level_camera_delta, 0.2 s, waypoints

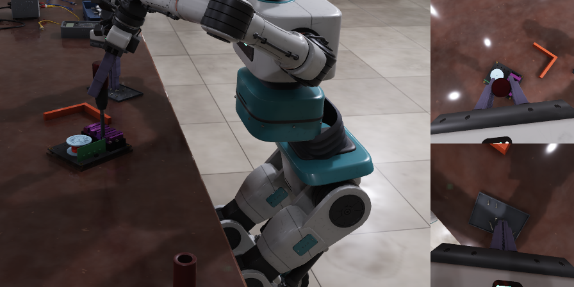R -278 743 2000, 0 100 2, -89 -1 45, 2. L -259 589 1564, -42 91 2, 5 0 100, 37. Base. Camera 758, 2 42 91, 100 -4 0

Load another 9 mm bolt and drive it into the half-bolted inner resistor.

R500502501500500500498 L499499497501500500488 B500500500
